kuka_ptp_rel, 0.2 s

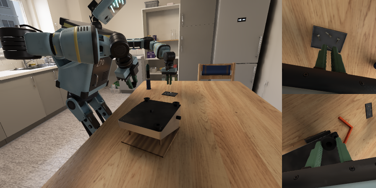R joints 131 77 -111 111 -59 68 44, 428 -314 242, 0 54 -84, 30 80 52, 33. L joints 114 31 -111 83 94 -69 -57, 556 190 102, 0 -1 -100, -95 31 0, 11. Torso joints 443. Base. Camera 652 -931 419, -27 90 -34, 96 27 -7

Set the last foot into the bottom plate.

R: PTP_REL {A1 0.11, A2 1.31, A3 -0.61, A4 -0.02, A5 -7.26, A6 4.06, A7 2.65}
R: GRIP(28.6)
L: PTP_REL {A1 -0.26, A2 -0.07, A3 0.03, A4 -0.25, A5 -0.11, A6 0.11, A7 -0.13}
